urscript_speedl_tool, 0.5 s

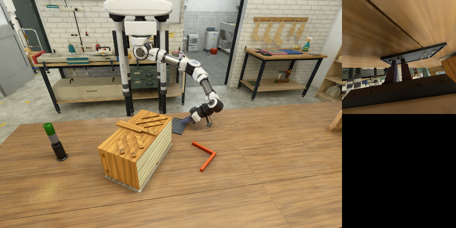R 90 597 860, -69 67 28, -38 0 -93, 12. Base. Camera 1380, 1 54 84, 100 -2 0

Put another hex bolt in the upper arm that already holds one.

speedl(in_tool([0.010, 0.000, 0.010, 0.00, 0.00, 0.00]), a=5)
rq_move(255)
set_base([0.000, 0.000, 0.000])
